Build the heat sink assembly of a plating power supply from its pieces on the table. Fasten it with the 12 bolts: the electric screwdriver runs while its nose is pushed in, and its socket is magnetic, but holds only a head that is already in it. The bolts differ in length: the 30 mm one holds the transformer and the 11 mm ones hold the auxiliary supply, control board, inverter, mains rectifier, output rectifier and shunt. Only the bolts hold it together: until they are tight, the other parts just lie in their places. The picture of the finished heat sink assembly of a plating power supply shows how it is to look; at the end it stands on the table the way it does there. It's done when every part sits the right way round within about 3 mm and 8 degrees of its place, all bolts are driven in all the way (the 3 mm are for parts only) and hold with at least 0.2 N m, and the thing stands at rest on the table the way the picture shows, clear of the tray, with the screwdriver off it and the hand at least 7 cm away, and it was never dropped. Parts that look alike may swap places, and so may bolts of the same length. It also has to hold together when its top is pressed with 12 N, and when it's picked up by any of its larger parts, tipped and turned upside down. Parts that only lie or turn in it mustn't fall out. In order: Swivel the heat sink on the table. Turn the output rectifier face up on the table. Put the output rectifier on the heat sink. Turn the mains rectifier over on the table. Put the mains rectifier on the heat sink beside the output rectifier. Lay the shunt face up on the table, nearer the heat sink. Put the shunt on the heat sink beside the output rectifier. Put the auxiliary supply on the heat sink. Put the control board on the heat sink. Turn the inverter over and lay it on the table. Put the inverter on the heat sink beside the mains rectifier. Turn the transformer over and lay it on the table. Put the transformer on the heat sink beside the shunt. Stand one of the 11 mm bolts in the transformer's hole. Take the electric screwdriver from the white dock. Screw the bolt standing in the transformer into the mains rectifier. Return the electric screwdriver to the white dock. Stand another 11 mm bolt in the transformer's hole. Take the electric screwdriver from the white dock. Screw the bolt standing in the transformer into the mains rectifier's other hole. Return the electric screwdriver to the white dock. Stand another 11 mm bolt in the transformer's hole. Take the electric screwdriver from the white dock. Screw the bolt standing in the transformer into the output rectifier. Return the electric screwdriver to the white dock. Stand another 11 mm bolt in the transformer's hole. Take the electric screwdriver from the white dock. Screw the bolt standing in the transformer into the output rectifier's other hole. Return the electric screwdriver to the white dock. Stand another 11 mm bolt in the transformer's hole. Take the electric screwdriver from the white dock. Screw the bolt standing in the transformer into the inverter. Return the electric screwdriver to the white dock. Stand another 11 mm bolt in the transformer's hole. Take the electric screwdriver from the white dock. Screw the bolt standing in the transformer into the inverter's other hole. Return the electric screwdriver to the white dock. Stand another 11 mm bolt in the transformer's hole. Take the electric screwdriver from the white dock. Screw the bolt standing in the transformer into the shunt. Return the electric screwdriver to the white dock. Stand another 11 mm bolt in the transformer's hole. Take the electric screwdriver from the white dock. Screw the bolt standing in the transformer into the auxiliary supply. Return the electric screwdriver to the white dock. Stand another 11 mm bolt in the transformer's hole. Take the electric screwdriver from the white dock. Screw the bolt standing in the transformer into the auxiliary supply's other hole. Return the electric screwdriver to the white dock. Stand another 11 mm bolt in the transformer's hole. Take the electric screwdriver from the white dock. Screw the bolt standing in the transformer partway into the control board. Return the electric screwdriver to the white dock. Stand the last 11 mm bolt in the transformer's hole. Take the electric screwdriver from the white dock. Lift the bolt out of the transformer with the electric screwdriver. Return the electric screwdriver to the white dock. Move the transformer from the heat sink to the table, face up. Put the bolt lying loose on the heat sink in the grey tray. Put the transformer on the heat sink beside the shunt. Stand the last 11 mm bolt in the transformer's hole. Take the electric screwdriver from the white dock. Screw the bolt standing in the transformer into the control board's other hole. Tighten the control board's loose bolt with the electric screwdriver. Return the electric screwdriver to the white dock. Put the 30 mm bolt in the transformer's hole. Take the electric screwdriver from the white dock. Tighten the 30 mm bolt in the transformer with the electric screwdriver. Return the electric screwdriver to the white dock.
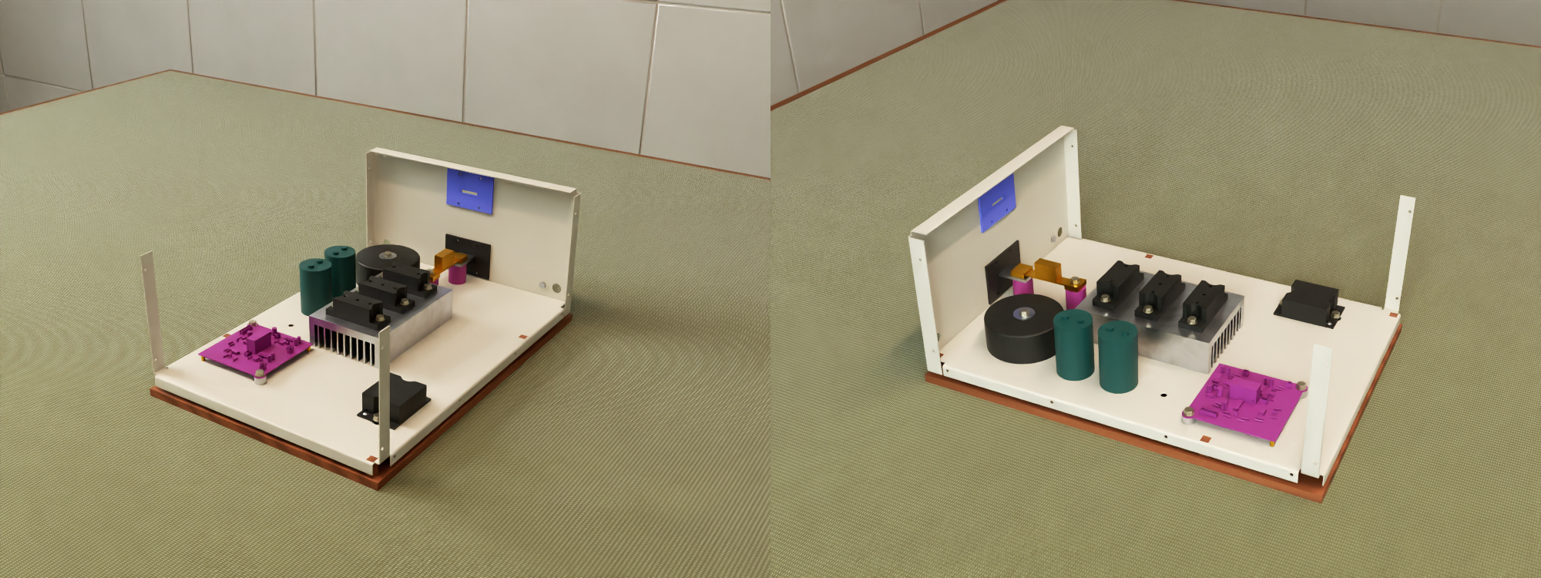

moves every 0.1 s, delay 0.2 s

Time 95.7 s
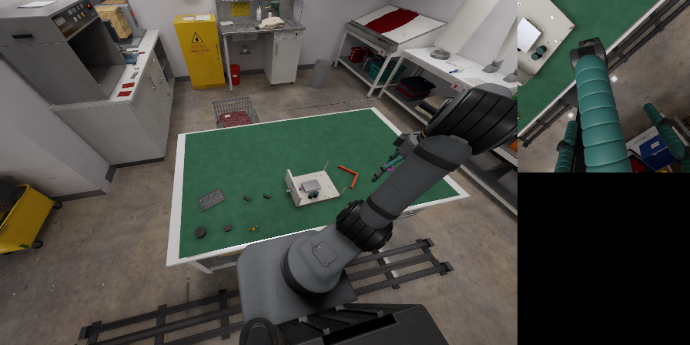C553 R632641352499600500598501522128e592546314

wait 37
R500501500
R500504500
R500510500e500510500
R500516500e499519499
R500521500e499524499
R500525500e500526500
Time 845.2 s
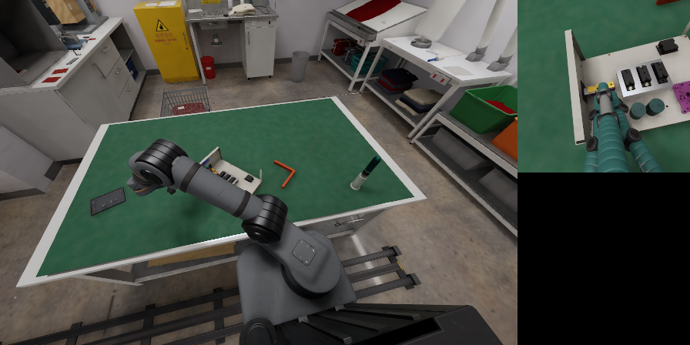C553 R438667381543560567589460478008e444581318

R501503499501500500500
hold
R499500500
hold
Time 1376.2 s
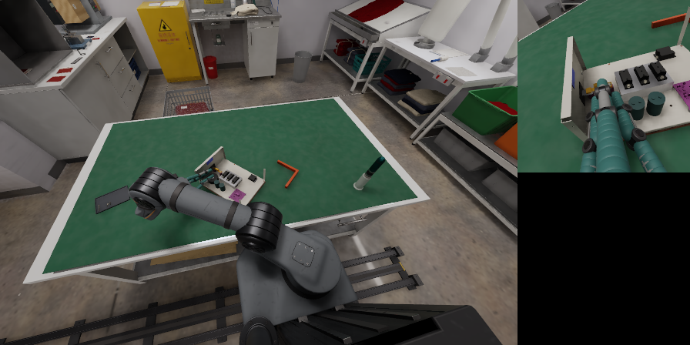C553 R441669379551536578583455467021e435596312

R526460499492501505500
R528458499491501505500
R527459499491501505500
R527459499491501505500
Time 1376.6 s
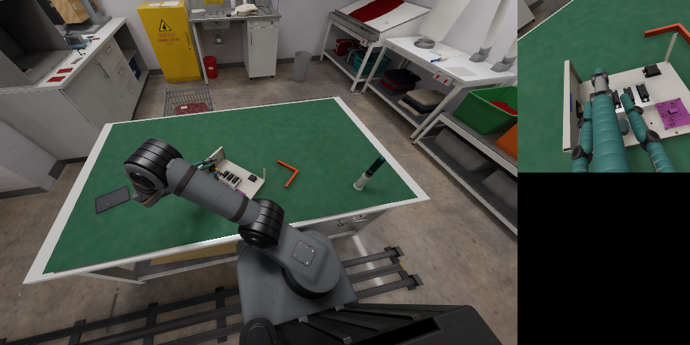C553 R451653378547548574586458472057e446573313

R527459500491501505500
R529461500491501505500
R532467500490501506500
R536475500488501507500
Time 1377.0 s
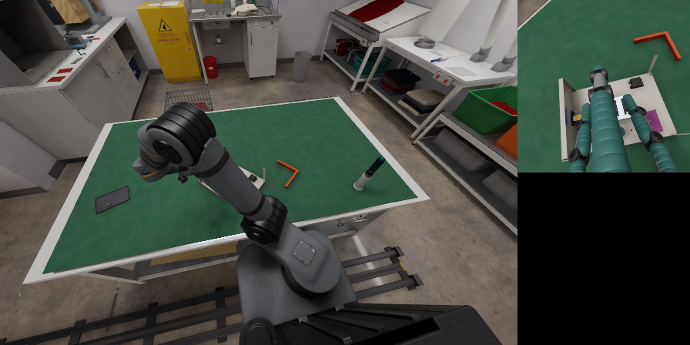C553 R462635378542562566590463478061e469551312

R541485500486501508500
R545494499485501509500
R547499498484501509500
R548501498483501510500
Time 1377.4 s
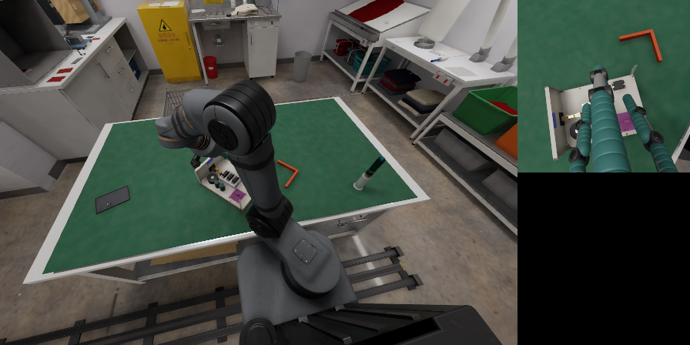C553 R476626377535576555594469484061e495541310

R548501498483501510500
R548500499483500510500
R548500499484500510500
R549501498485500509500
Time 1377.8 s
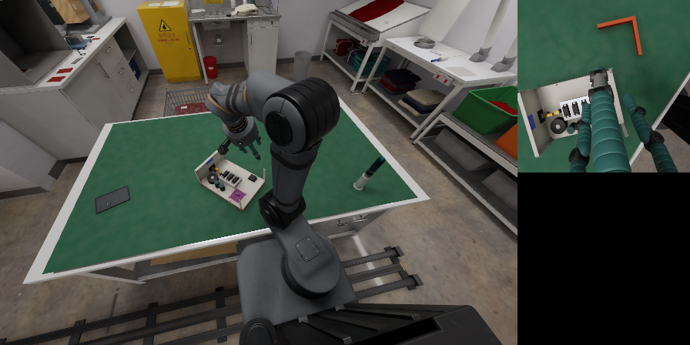C553 R500626376520593531598482490061e517539309

R550501498488500507500
R550500498491500505500
R550500499494500503500
R550501499496500502500
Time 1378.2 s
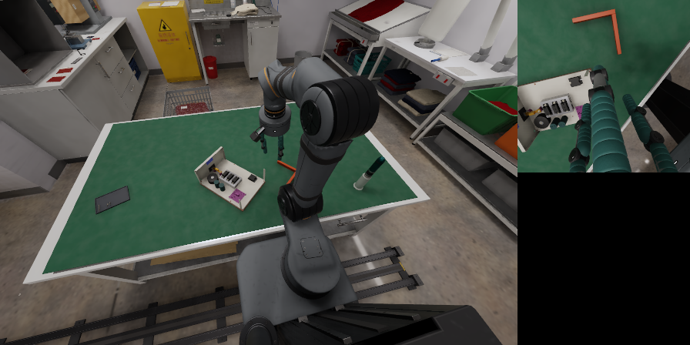C553 R521626375507599511600494493061e532539312

R550501499496500502500
R550500499496500502500
R550500499497500502500
R550501499497500501500
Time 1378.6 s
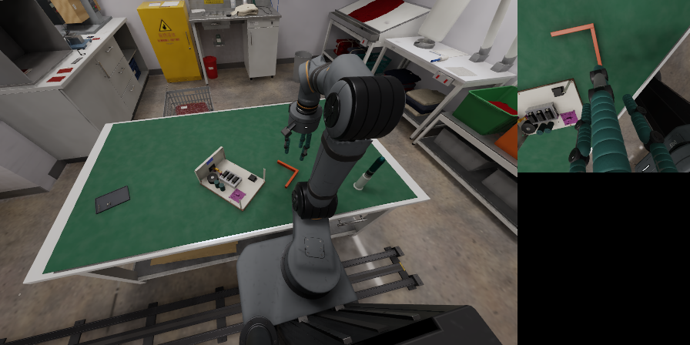C553 R543626375502600505600498494061e542539314

R550501498497500501500
R550501499
R550500500499500500500
R550499500
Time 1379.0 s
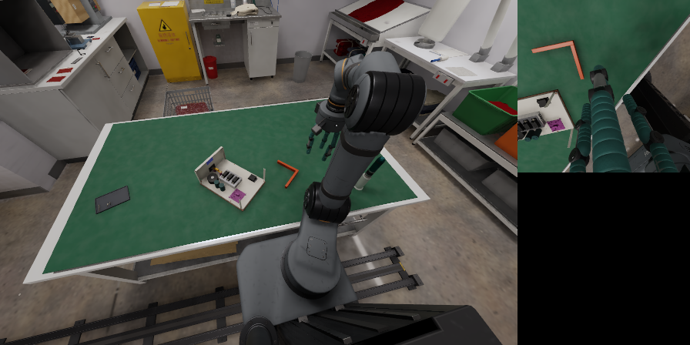C553 R565626374499600500600501494061e552539318

R550500500
R550501500
R550500500
R550499500
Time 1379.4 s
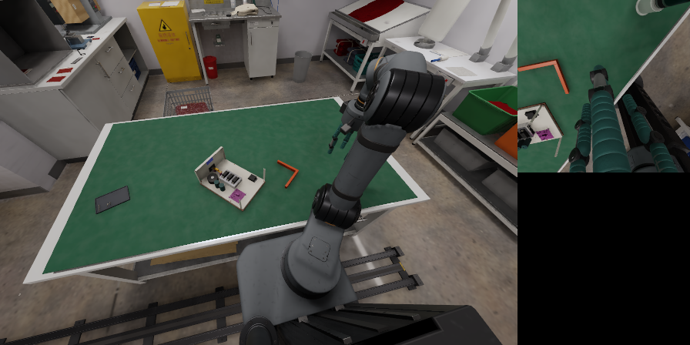C553 R587626375499600500600501494061e562541322

R551500500500499499500
R551501500
R550501500
R548501499
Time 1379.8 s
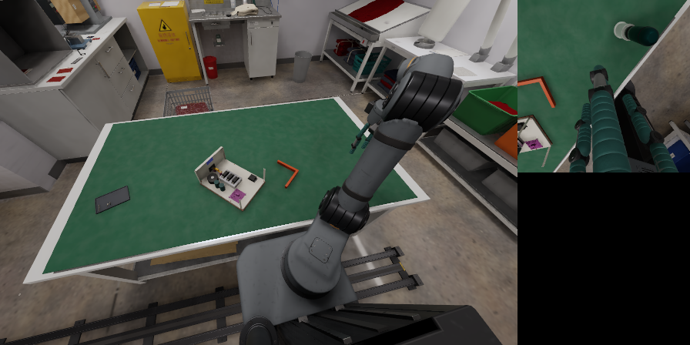C553 R609626375499600499600501495061e575544327

R542505499
R533509500
R521511501
R510510501
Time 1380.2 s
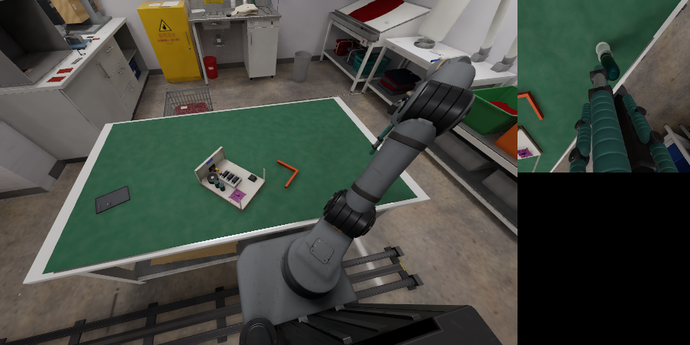C553 R629628375499600499600501495061e589550331

R503506500
hold
hold
hold
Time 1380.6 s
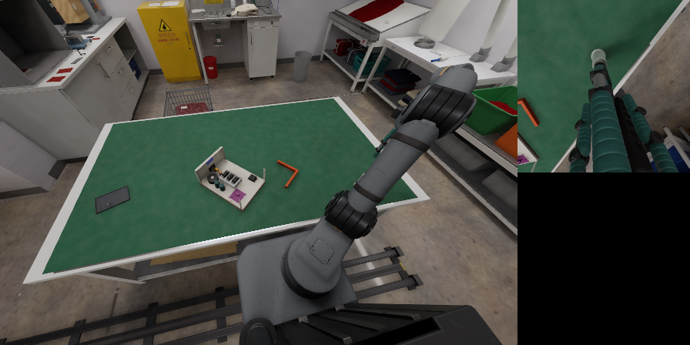C553 R633631375499600500600501495061e593553332

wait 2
R500500500500500500495
R500502500
R500506500
R500514500
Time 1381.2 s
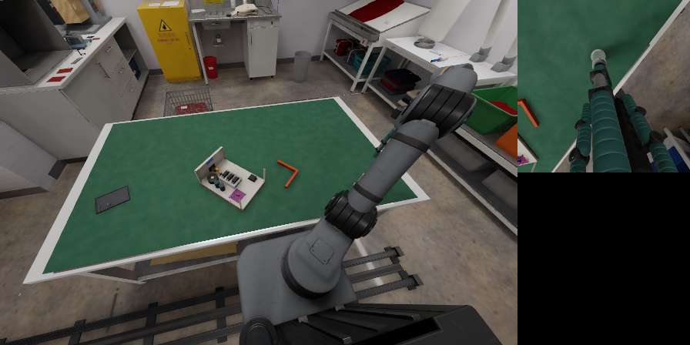C553 R633631375499600500600501495057e593553332

R500522500501500500500
R500530500
R500535500
R499536501
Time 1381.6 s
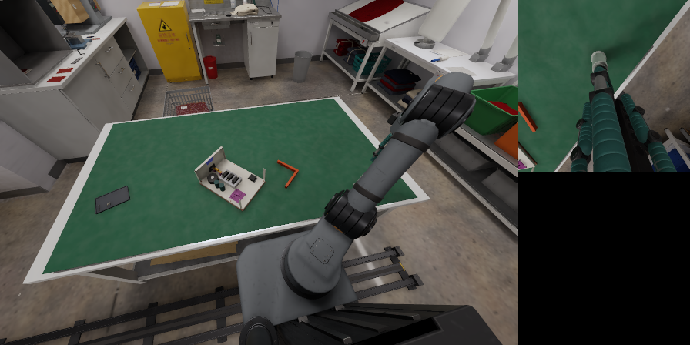C553 R633639375499600500600501495056e594553332

R499533501
R500527500
R500520499
R500512500
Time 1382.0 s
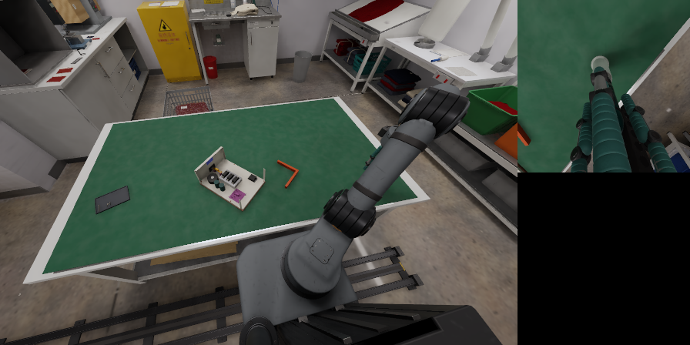C553 R633654375499600500600501495056e596556335

R500507500500500500460
R500503500500500500460
R500502500500500500460
R500501500500500500460
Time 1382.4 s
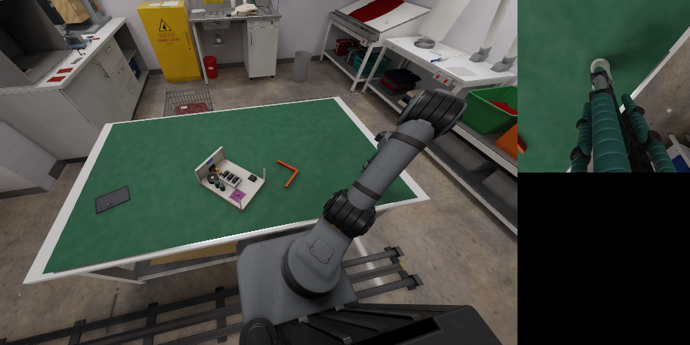C553 R633659375499600500600501495054e597558337

R500500500500500500460
hold
hold
hold
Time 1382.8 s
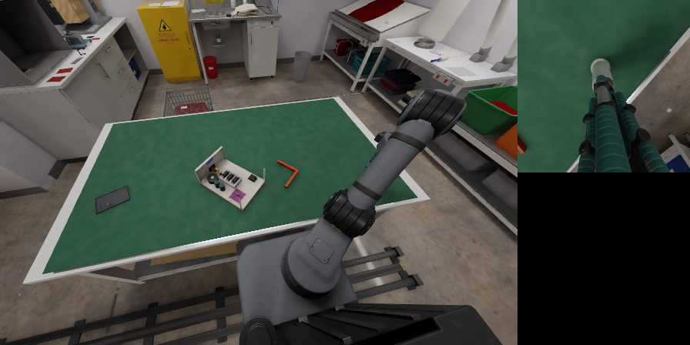C553 R633660375499600500600501495030e597558337

hold
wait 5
R501498500
R501496500
R501491500
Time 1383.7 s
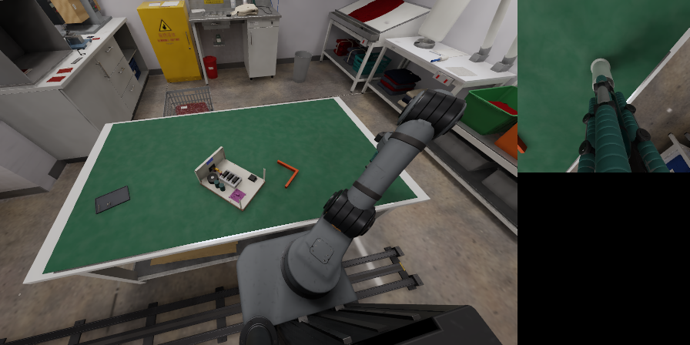C553 R633660375499600500600501495030e597558337

R500485499
R499478499
R499472500
R499467500
